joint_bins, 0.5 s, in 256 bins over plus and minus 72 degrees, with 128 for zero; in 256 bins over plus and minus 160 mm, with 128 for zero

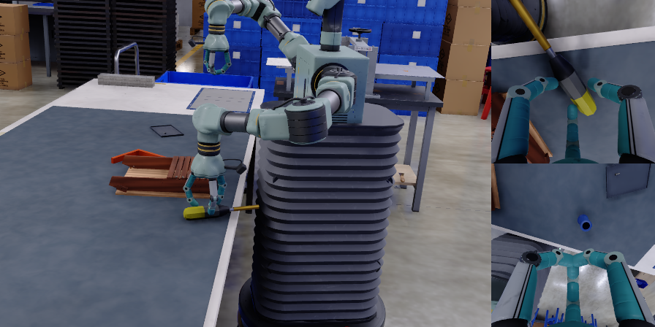R joints 143 56 -124 121 -94 106 -47, 371 -293 272, 0 0 -100, -36 -93 0, 0, tips 0 -5 132, 5 3 132, -6 3 131. L joints 87 68 -98 113 -124 96 120, 418 371 38, 0 0 -100, -24 97 0, 52, tips 0 34 146, 30 -18 147, -28 -18 146. Torso joints 270. Base. Camera 489 1777 652, -11 -94 -33, -99 10 5

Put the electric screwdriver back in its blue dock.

128 128 128 128 128 128 128 29 128 128 128 128 128 128 128 128 128 126 128 128 128 127 125 129 94 128 128 128 127 129 128 128 128 128 128 128 128 128
